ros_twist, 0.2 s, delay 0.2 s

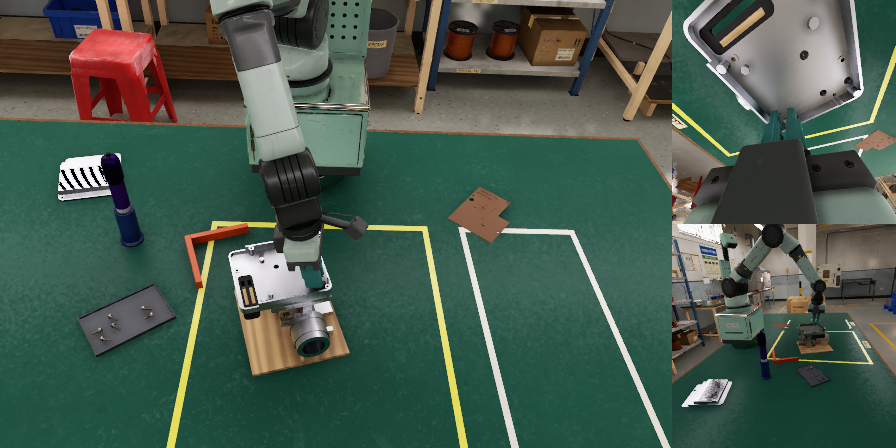R 471 21 145, -4 17 -98, -100 7 6, 11. Camera 1090 14 869, -72 4 -70, 1 100 5

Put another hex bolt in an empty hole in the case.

twist: {linear: {x: -0.001, y: -0.009, z: 0.043}, angular: {x: 0.00, y: 0.00, z: 0.00}}
gripper: {position: 0.030}
